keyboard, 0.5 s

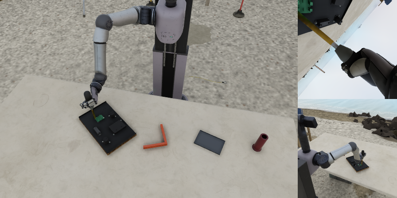R -362 952 774, -78 19 -60, 61 -2 -80, 0, tips 13 34 101, 17 38 104, 4 34 101, -11 39 102. Base. Camera 1125, -1 76 65, 100 1 0

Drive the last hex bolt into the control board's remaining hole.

> d6 r2 w2 k1 j2
